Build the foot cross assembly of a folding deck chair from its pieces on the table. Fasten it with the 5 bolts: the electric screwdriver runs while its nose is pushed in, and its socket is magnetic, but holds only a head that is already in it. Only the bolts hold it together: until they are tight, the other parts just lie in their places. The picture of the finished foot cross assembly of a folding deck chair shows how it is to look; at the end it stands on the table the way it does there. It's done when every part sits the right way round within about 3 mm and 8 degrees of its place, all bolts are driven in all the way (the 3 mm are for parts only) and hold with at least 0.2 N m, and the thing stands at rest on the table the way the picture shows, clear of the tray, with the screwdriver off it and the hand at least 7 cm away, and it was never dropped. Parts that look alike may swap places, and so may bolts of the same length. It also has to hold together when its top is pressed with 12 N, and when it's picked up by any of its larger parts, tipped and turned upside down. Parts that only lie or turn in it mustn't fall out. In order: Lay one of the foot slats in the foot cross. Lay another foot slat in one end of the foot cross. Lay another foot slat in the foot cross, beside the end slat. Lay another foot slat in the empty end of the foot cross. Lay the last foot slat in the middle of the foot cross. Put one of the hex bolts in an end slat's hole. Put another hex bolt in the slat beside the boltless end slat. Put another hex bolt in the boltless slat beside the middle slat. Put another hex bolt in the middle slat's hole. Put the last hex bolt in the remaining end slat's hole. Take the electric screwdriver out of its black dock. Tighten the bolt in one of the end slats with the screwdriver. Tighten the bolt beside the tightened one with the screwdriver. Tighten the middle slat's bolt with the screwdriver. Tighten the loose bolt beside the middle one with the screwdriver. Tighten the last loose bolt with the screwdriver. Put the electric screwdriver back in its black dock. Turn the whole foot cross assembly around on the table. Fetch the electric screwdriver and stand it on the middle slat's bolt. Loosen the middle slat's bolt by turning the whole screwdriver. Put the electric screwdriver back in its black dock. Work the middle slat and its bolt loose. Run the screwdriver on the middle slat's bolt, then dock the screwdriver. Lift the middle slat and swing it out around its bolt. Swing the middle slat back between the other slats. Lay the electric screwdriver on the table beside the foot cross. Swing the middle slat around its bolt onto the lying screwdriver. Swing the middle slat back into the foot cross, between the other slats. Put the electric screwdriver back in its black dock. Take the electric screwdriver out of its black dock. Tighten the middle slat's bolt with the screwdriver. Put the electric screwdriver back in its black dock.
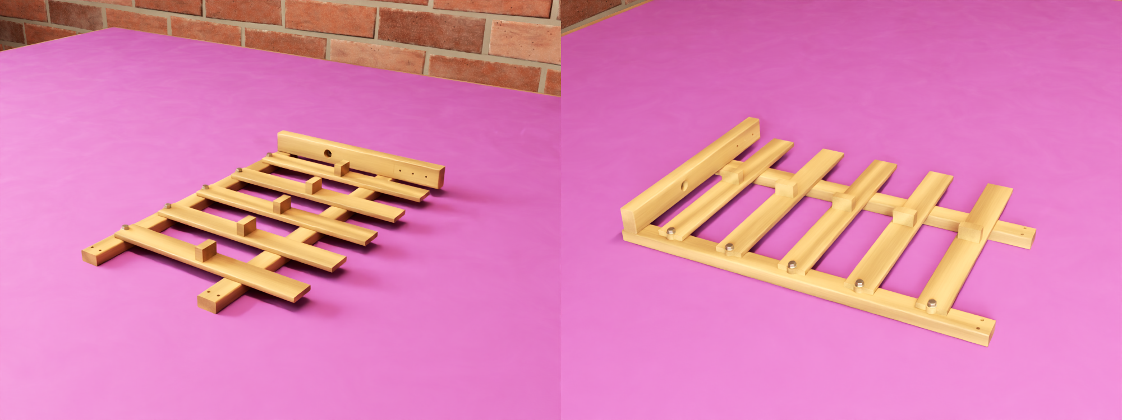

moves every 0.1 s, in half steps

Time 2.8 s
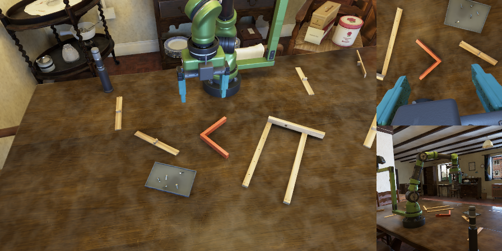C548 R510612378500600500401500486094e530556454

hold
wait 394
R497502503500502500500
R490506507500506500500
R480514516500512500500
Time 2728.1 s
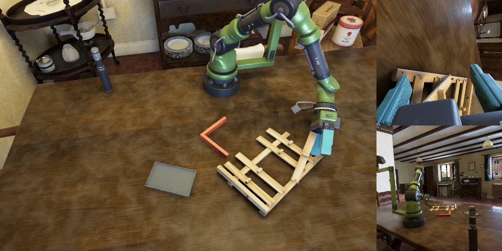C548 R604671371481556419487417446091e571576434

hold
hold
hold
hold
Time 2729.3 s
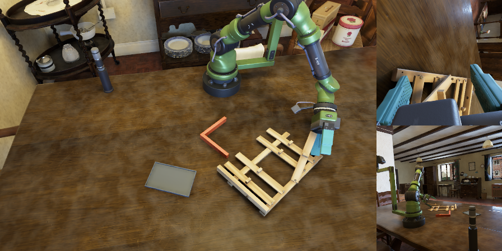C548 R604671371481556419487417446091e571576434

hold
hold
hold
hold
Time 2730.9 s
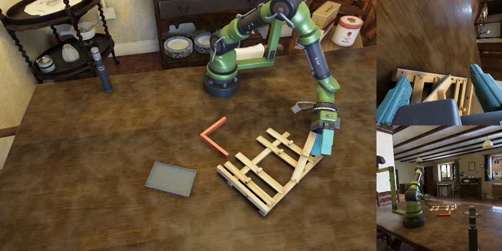C548 R604671371481556419487417446091e571576434

hold
hold
hold
hold
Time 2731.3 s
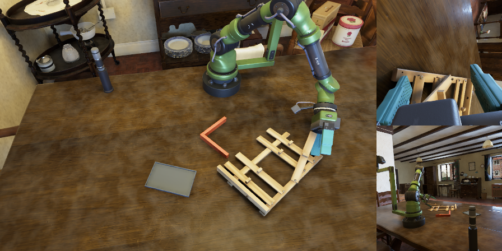C548 R604671371481556419487417446091e571576434

hold
hold
hold
hold
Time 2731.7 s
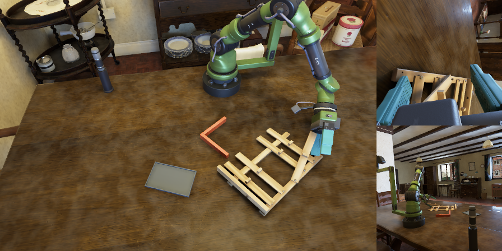C548 R604671371481556419487417446091e571576434

hold
hold
hold
hold
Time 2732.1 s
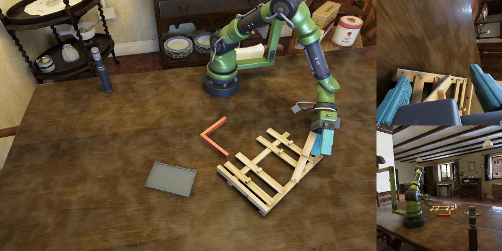C548 R604671371481556419487417446091e571576434

hold
hold
hold
hold
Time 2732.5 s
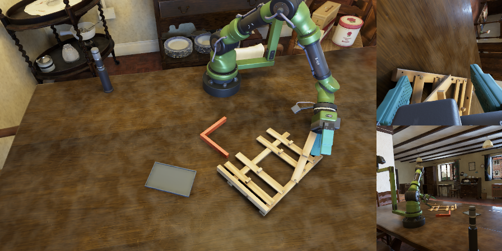C548 R604671371481556419487417446091e571576434

hold
hold
hold
hold
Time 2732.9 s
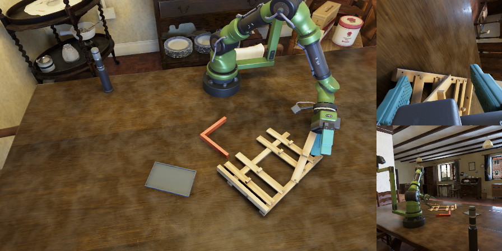C548 R604671371481556419487417446091e571576434

hold
hold
hold
hold
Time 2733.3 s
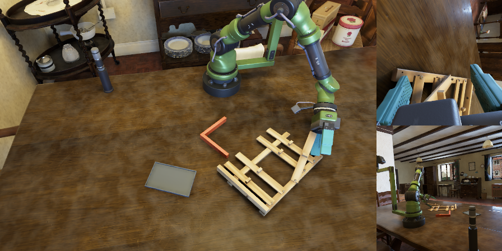C548 R604671371481556419487417446091e571576434

hold
hold
hold
hold
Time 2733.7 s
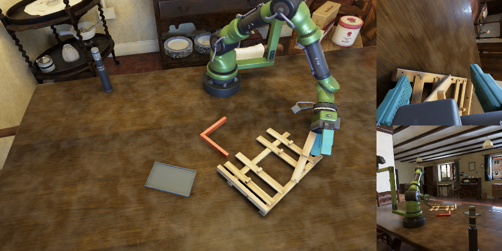C548 R604671371481556419487417446091e571577434

hold
hold
hold
hold
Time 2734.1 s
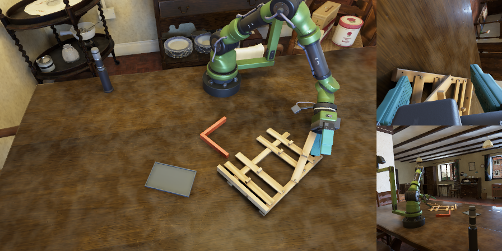C548 R604671371481556419487417446091e571577434

hold
R497518497501502501500
hold
R496514498499502501500
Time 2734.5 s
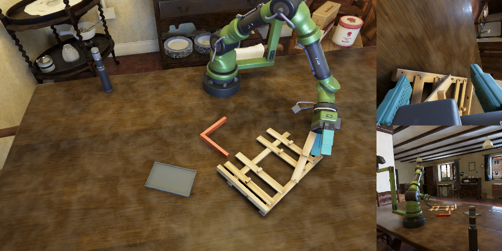C548 R604671371481556420486417445091e571577434

R496512498
R497512500499500501500
R499510499
R497508500
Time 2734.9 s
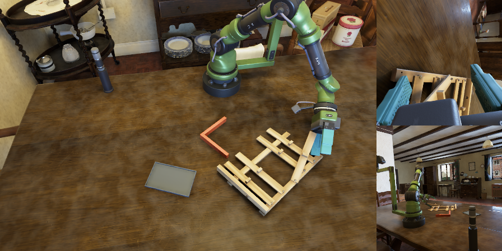C548 R604670371481555419486417446092e571576434

R497506500
R500506500499500501500
R500504500
R500502500
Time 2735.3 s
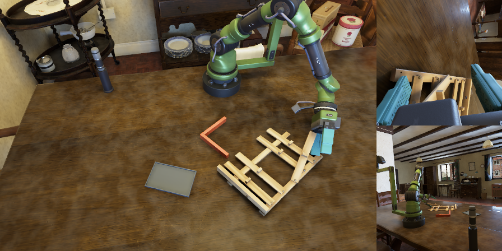C548 R604670371481555418487416447093e571576435

R499502501499498501500
R500500503
R499498501
R499498501
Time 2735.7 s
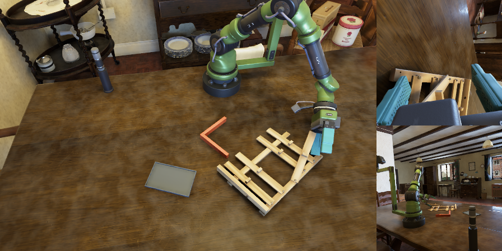C548 R604669371481554418487416448094e571576435

R500498500
hold
R503498500
hold
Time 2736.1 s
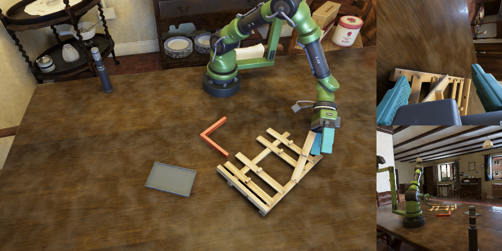C548 R604669371481554418488416448094e571576435

hold
hold
hold
hold
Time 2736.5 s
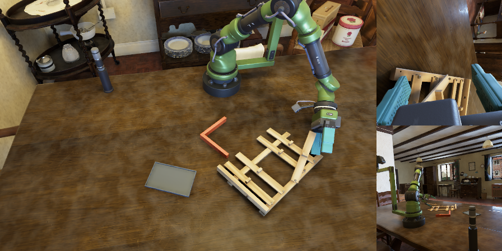C548 R604669371481554418488416448094e571576435

hold
hold
hold
hold
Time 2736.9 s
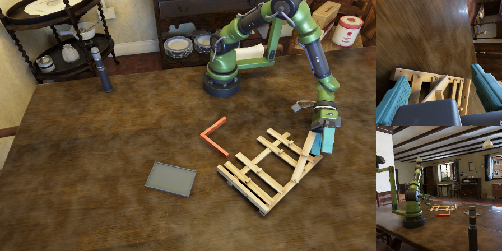C548 R604669371481554418488416448094e571576435

hold
hold
hold
hold
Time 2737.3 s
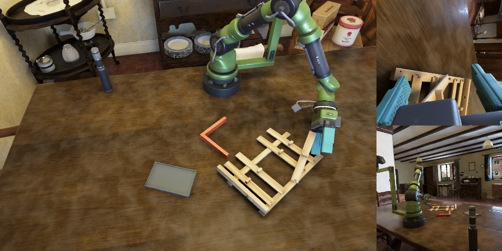C548 R604669371481554418488416448094e571576435

hold
hold
hold
hold
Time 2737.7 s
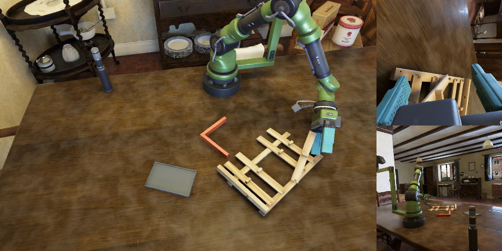C548 R604669371481554418488416448094e571576435

hold
hold
hold
hold
